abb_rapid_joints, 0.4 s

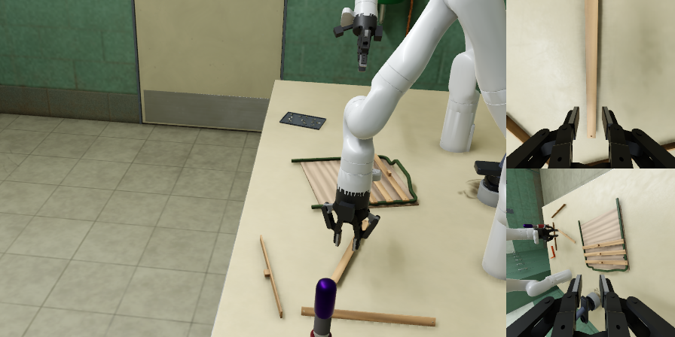R joints -43 17 -25 108 -37 76 34, 400 -256 300, 0 71 -70, 1 -70 -71, 26. L joints -6 30 1 118 -1 32 116, 437 373 76, 0 0 -100, -95 31 0, 34. Camera 543 1535 884, 9 -87 -48, -99 -12 3
T_ROB_R: MoveAbsJ [-42.8,16.9,-24.5,108.4,-36.9,76.2,34.4], vmax, fine, tool0;
T_ROB_R: g_MoveTo 26.0;
T_ROB_L: MoveAbsJ [-5.7,30.0,1.2,117.6,-1.1,32.2,115.8], vmax, fine, tool0;
T_ROB_L: g_MoveTo 33.9;

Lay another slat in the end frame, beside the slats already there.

T_ROB_L: MoveAbsJ [-6.3,33.5,1.0,118.3,-0.9,28.5,116.0], vmax, fine, tool0;
